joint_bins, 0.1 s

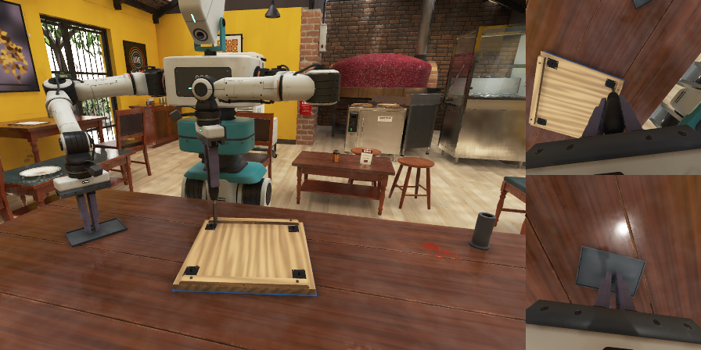R joints 83 46 -110 97 -98 67 -9, 454 -241 18, 0 -1 -100, 89 -46 0, 10. L joints 89 35 -91 123 -90 90 37, 341 109 161, -2 2 -100, -77 -64 1, 30. Torso joints 367. Base. Camera 1079 442 440, -92 -23 -31, -24 97 1

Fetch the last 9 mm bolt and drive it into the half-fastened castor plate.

130 129 128 130 129 131 128 20 127 128 128 129 127 128 129 0 128 128 128 128
